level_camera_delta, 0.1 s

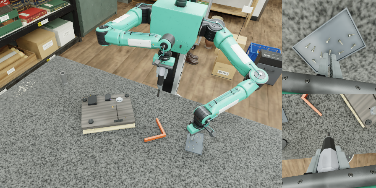R 157 696 881, 0 100 0, -95 0 32, 32. L 357 966 658, -1 100 3, -88 0 -48, 6. Base. Camera 1751, 4 69 72, 100 -6 0

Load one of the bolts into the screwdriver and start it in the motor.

R500499500500500500490 L500503499500497500502 B500500500
